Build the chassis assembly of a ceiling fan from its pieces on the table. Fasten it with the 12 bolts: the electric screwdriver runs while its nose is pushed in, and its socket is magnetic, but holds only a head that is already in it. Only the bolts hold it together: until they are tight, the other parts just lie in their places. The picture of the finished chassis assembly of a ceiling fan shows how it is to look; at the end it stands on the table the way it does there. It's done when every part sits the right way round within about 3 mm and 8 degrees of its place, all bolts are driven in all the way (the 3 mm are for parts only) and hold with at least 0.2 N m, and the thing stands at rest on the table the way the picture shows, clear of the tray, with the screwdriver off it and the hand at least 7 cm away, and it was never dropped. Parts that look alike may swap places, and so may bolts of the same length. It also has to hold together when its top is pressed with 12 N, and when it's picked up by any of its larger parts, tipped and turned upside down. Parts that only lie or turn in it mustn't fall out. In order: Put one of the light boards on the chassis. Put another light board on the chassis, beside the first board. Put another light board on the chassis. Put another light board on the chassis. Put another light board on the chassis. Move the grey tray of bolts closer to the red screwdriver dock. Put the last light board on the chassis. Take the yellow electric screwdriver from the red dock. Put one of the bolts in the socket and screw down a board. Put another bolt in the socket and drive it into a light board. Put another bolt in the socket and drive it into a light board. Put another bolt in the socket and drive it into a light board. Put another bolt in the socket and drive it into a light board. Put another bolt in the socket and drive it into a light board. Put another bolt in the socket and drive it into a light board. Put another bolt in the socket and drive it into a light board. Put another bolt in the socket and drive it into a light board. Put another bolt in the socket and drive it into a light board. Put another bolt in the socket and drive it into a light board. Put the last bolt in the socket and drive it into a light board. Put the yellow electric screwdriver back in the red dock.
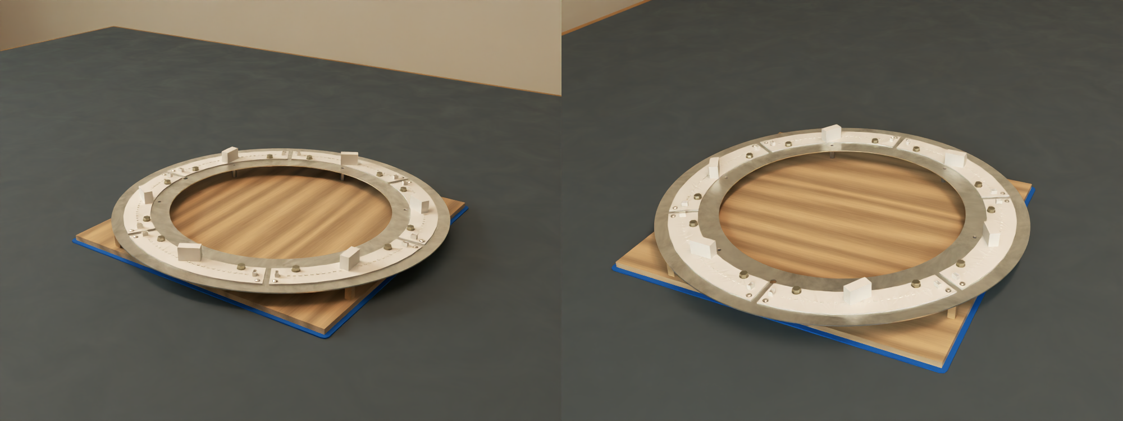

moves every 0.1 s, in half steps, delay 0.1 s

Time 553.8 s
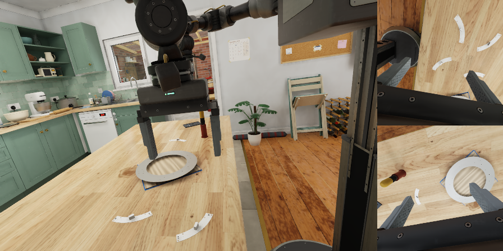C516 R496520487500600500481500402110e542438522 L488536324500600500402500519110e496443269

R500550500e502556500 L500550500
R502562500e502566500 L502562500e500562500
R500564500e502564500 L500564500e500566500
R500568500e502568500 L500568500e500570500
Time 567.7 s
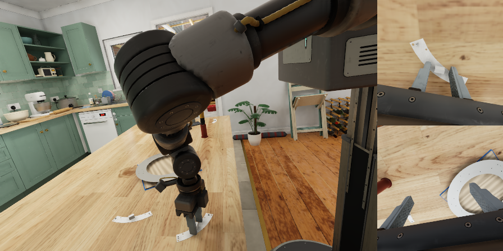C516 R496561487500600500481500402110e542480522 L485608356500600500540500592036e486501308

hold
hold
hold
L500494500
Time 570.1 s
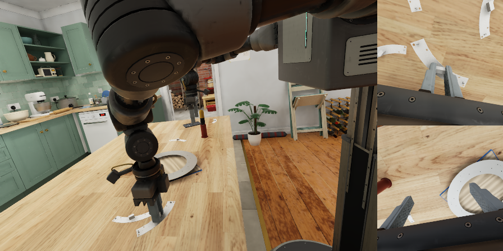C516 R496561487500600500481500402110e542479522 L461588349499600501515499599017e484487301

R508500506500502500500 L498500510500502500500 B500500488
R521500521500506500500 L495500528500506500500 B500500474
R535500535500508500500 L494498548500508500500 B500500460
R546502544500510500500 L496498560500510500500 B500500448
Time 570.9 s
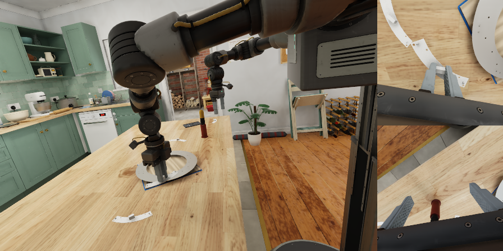C516 R539561518500600500448500414110e588480538 L459588400500600501548499588017e471488344

R514498505500502500500 L502500512 B500500429
R502498498 L500500500 B500500434
R488500496500498500500 L497500486500498500500 B500500442
R472500491502494500500 L489500472500494500500 B500500453
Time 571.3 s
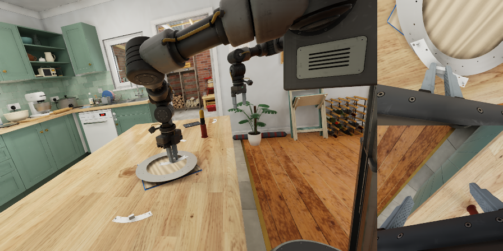C516 R572561529500600500431500428110e626480538 L467588432500600502566499575017e468488376

R456498488502492500500 L484500459500492500500e483492465 B500500466
R445496486500490500500 L478500449500490498500 B500500479
R439498485500490500500 L476500445500488498500
R441500486500490498500 L478502447500488498500
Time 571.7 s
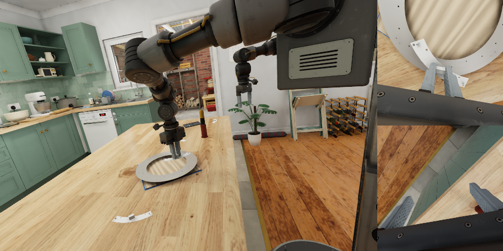C516 R576561530500600500429500430110e635480535 L468588436500600501568499573017e464487384

R452500488500492500500 L484502455500492500500
R472500493500494500500e472492499 L491500474500496500500
R490500498 L498498490500498500500e496496490
Re498498500
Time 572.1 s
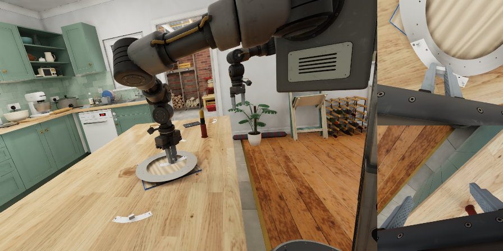C516 R567561528500600500433500426110e625480535 L465589428501600502564498577017e460487376

hold
hold
hold
hold
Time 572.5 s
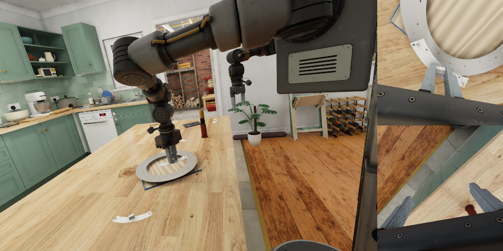C516 R567561528500600500433500426110e625479535 L465588428500600502564498577017e460487375

L500498500
hold
hold
hold
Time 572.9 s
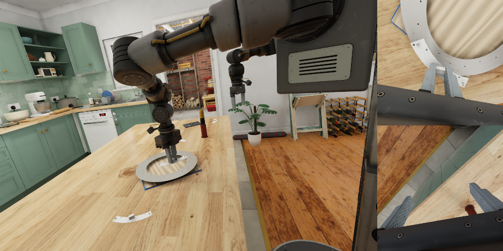C516 R567561528500600500433500426110e625479535 L465588428500600502564499577017e460487375

hold
R500498500
hold
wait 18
L498512496
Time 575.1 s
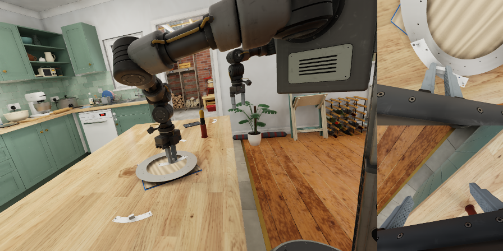C516 R567560528500600500433500426110e625479535 L465588428500600502564499577017e460487375

L496528492500498500500
L494544490
L495554488500498500500
L496550490
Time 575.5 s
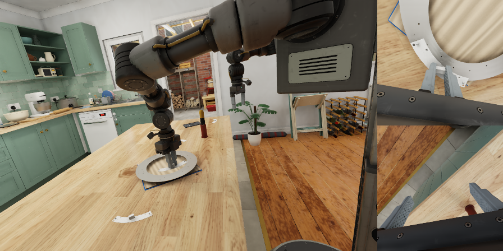C516 R567560528500600500433500426110e625479535 L464595426501600501563499578017e461491375

L498536496
L500520498
L500506500
hold
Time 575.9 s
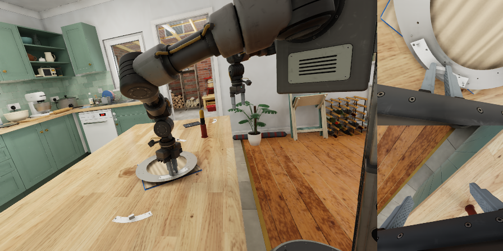C516 R567560528500600500433500426110e625479535 L464602425501600501563499578017e462496375

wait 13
L500502500
L500504500
L500506500
L500508500
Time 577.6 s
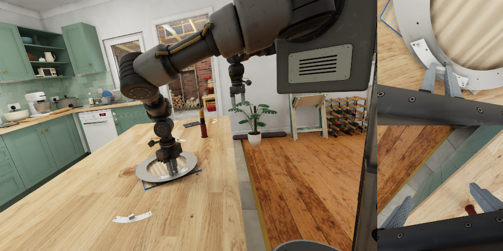C516 R567560528500600500433500426110e625479535 L464603426500600501563499578017e462497375

L500508500
hold
hold
hold
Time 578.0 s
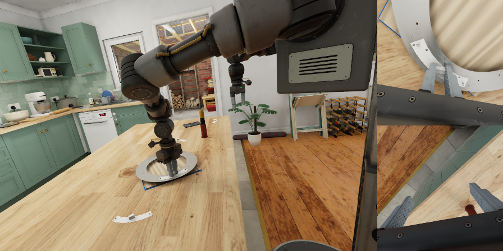C516 R567560528500600500433500426110e625479535 L464603426500600501563499578017e462497376

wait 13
L502504498500500500519
hold
L502502500
hold
L500500498
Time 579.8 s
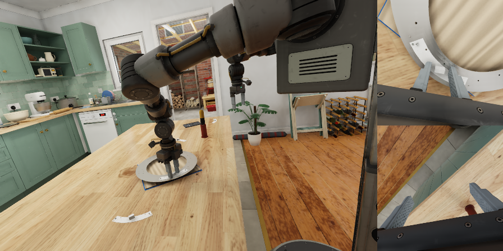C516 R567561528500600500433500426110e625479535 L464604426500600501563499578035e462497376

L500486498
L498468500
L500456502
L502456500
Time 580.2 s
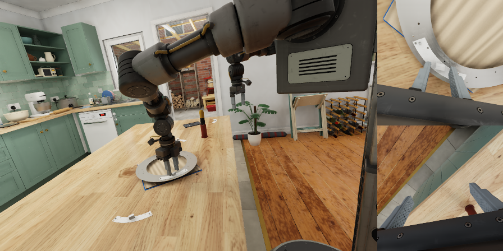C516 R567560528500600500433500426110e625479535 L464599426500600501563499578036e462495375

L502470500
hold
hold
hold
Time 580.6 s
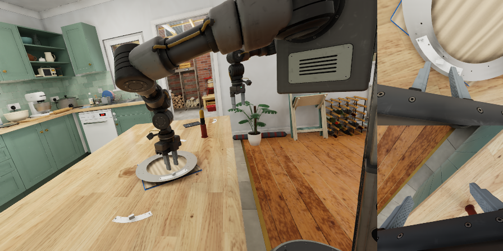C516 R567560528500600500433500426110e625479535 L464594426500600501563499578036e460491374

L500500500
hold
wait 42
L496500490500490500500
L489500476500476500500
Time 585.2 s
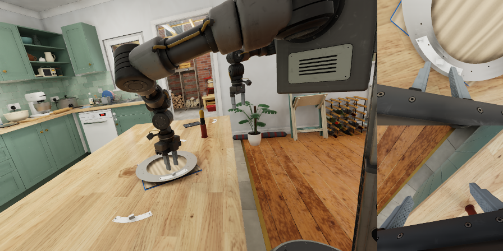C516 R567560528500600500433500426110e625479535 L464594426500600501562499578036e460491374

L480500455500456498500
L471500435500434498500e483502435
L467500421500420500500
L468502415500414500500
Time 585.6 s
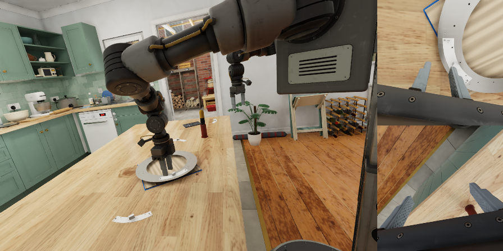C516 R567561528500600500433500426110e625479535 L459594415500600501527499596036e458492364

L470502411498412498500
L468500411498412498500
L466500412500414500500
L464502412500412500500e503498420
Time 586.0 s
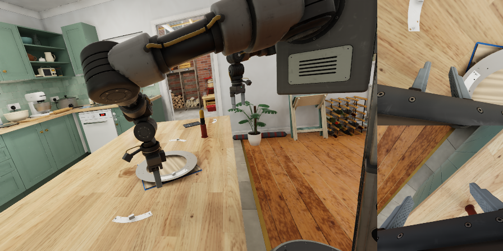C516 R567560528500600500433500426110e625480535 L451594393500600501455499589036e456494340

L462504412498412500500
L466504412498412498500
L466502414500412498500
L459500416500412500500
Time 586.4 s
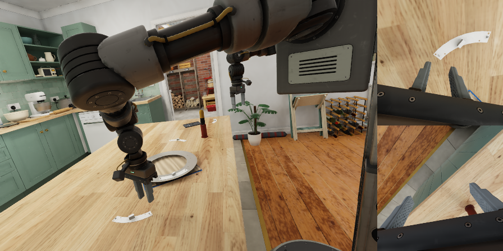C516 R567561528500600500433500426110e625479535 L444595376500600500413500548036e457494328

L459500418500414500500
L461502416498412500500
L465504416498412500500e516492453
L470506413500412500500
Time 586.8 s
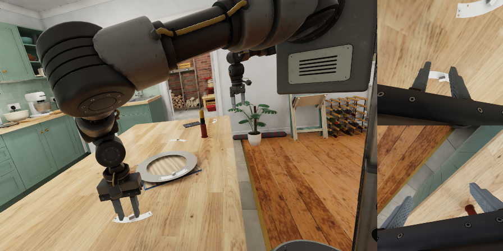C516 R567560528500600500433500426110e625479535 L435596356500600500403500476036e462493312

L468504415500414500500
L464502414500412500500
L463500418500416500500
R500500500 L469500421498420500500
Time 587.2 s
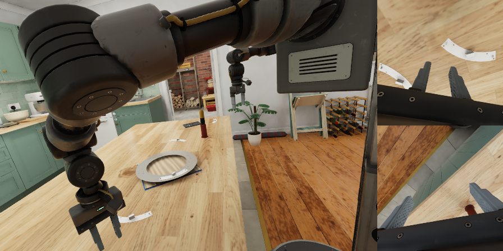C516 R567560528500600500433500426110e625479535 L428596339500600500433500426036e464493305

L477500437498436500500
L482500457500456502500
L489500478500476502500
hold
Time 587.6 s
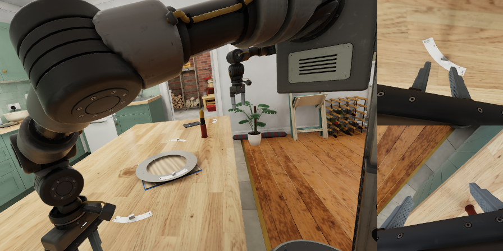C516 R567560528500600500433500426110e625479535 L423596327500600500469500405036e467493301

hold
L500500502500500500500
hold
hold
hold
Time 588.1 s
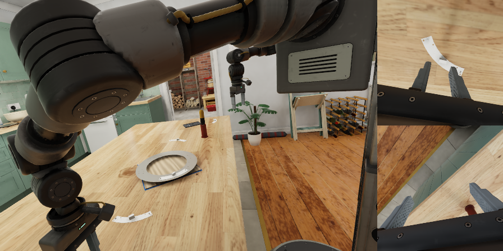C516 R567560528500600500433500426110e625479535 L423596327500600500471500404036e467493301

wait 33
L500512498500502500500
L498528496500504500500
L496542494
L494548490500502500500
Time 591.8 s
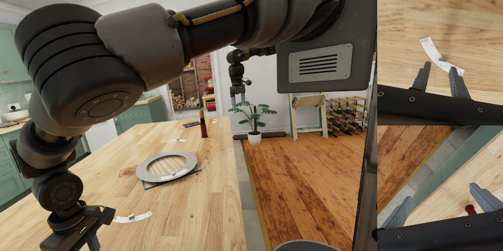C516 R567560528500600500433500426110e625479535 L423599326500600500470500405036e466495302

L494538494500502500500e495518520
L498524496
L498508500
hold
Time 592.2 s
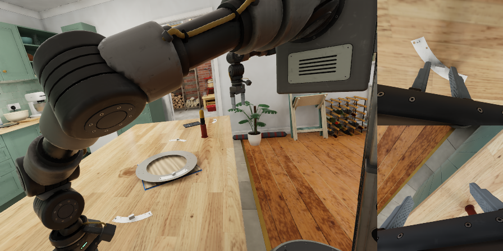C516 R567561528500600500433500426110e625479535 L422607325500600500468500405036e465499306

L502500500
hold
L500500500
hold
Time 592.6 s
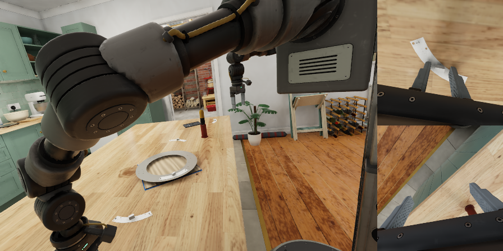C516 R567560528500600500433500426110e625479535 L422608325500600500468500405036e466499306

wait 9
L500500500500500500464
hold
hold
hold
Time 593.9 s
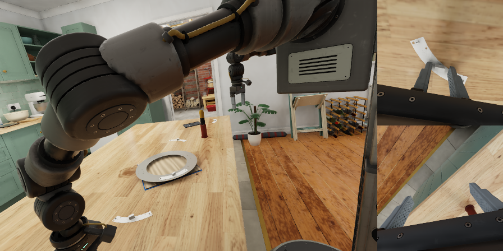C516 R567561528500600500433500426110e625479535 L422608325500600500469500405017e465499306

hold
hold
L502496500
L502488500
L502476502500502500500
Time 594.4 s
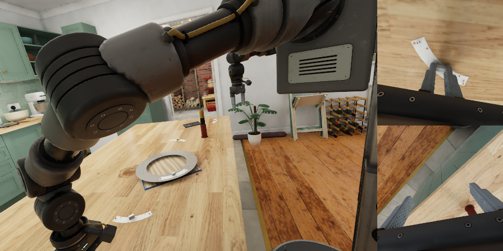C516 R567561528500600500433500426110e625479535 L422607325500600500468500405017e466499305

L504466506500504500500
L513464523500512500500
L524470545500526500500
L533480567500538500500
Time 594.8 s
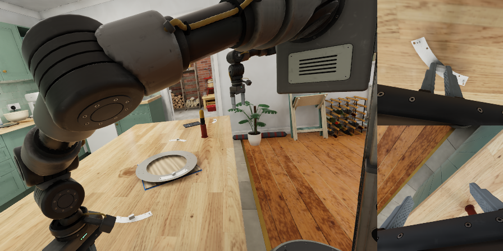C516 R567560528500600500433500426110e625479535 L423601327500600500464500407017e466495303

L540490586500546500500
L546498594500552500500
L548500596500554500500e482504541
L546502592500552498500
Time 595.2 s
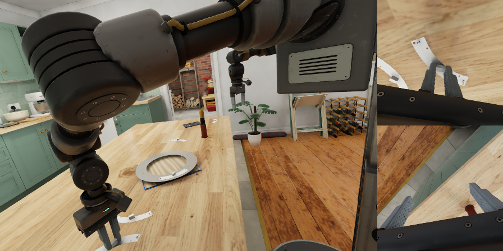C516 R567561528500600500433500426110e625479535 L431599345499600500435499424017e464495306

L542500592500552500500
L544500596500554500500
L546498598500552500500
L548498598500552500500e485508571
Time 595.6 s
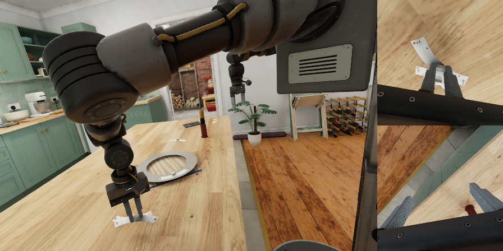C516 R567560528500600500433500426110e625479535 L441599365499600500411499455017e461497317

L550498594500552500500
L552498594500552500500
L550498594500552500500
L548496594500554500500e494504586
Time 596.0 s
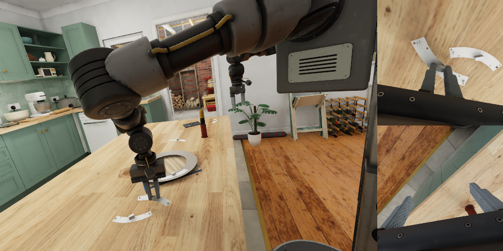C516 R567561528500600500433500426110e625479535 L452598386499600500400499494017e458499334

L548494594500554500500
L546496594500552500500
L546502596500552500500
L544504596500552500500
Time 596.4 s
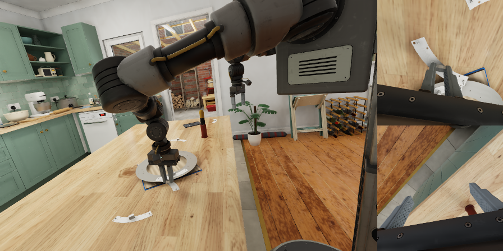C516 R567560528500600500433500426110e625480535 L462598407499600500406499534017e458500353

L542498598502552500500e522496599
L542496594502552502500
L548496590500552502500
L550498588500552502500
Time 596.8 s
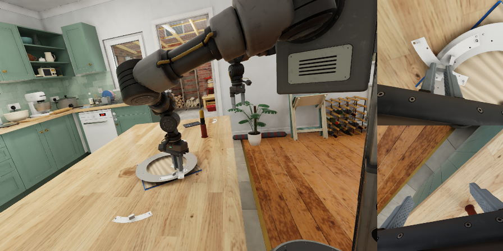C516 R567560528500600500433500426110e625479535 L472598428499600501427499568017e463500374

L548500590500550500500
L543506580500542500500
L532514557500532502500
L519518533502518502500
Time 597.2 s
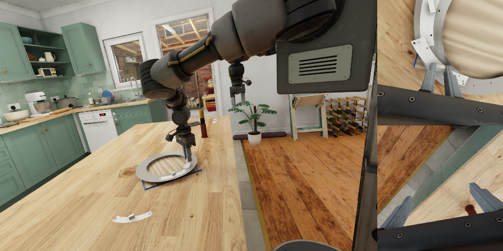C516 R567561528500600500433500426110e625479535 L482598447499600500456499590017e472501394

L509518512502508500500
L502514500
hold
hold
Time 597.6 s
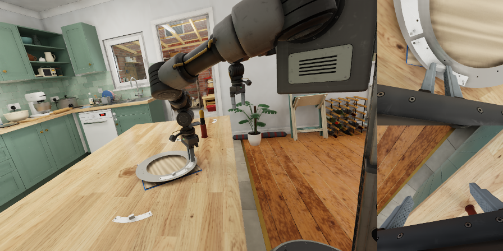C516 R567560528500600500433500426110e625479535 L485602451499600501464499593017e476503398

L500500500
hold
hold
hold
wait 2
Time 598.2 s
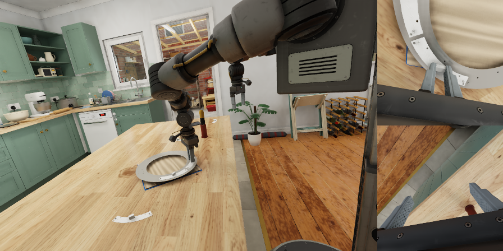C516 R567561528500600500433500426110e625479535 L485602451499600501464499593017e476503398

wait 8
L500502498500500498500
hold
L500504500
L500506500
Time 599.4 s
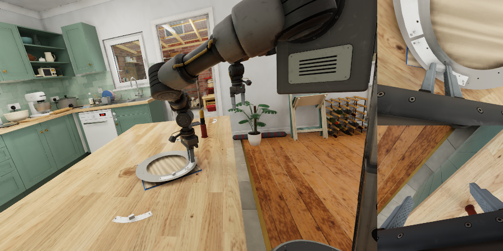C516 R567561528500600500433500426110e625479535 L484602451500600501464499593017e476503398

L502506498502500500500
L502506498
hold
hold
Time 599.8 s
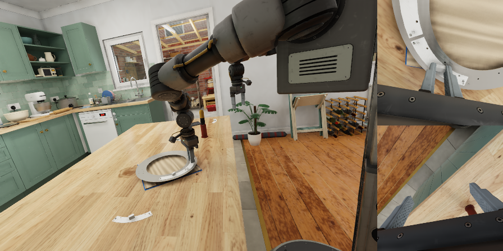C516 R567560528500600500433500426110e625479535 L484603451499600502464498593017e476503398

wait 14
L502504496
hold
hold
L502504498
hold
L500504498
hold
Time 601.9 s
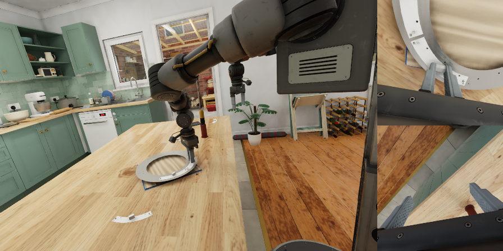C516 R567560528500600500433500426110e625479535 L484603451499600502464498593017e476504398

L498502498
L498502496
L498502494
hold
L500504496
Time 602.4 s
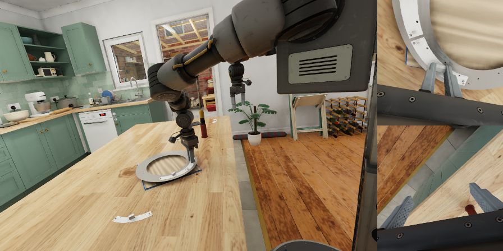C516 R567561528500600500433500426110e625479535 L484603451500600502464498593017e475503397

hold
hold
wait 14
L502502496500498500500
L504502496
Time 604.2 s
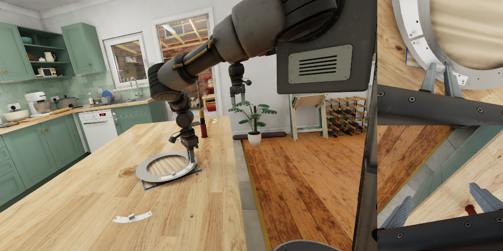C516 R567561528500600500433500426110e625479535 L484603451499600502464498593017e475504397

L504502498
L500502498
hold
L498502496
hold
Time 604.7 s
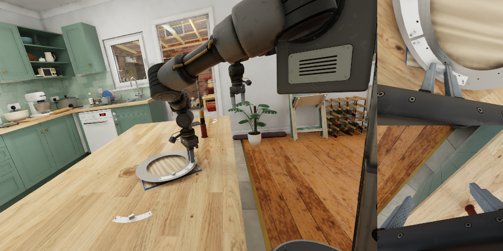C516 R567561528500600500433500426110e625479535 L484603451499600502463498593017e476504397

L500502494
hold
L502502494
L502502496
L502504498
hold
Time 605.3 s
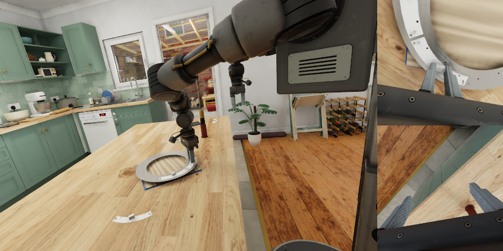C516 R567561528500600500433500426110e625479535 L484603451499600502464498593017e475504397

hold
hold
L502504498500498498500
hold
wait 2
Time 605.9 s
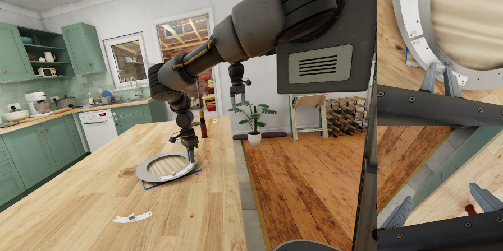C516 R567561528500600500433500426110e625479535 L484603451500600502463498593017e476504397

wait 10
L502502498500500500519
hold
L502500498
hold
L500494500
L500478500e494478502
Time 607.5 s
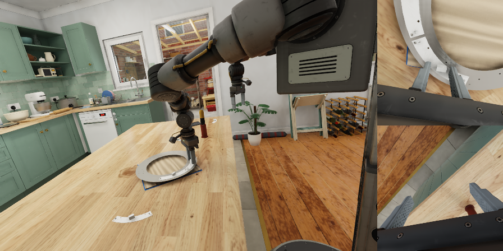C516 R567561528500600500433500426110e625479535 L485603450500600502463498593036e476504397

L500462500
L500456500
L502462498
L500478498
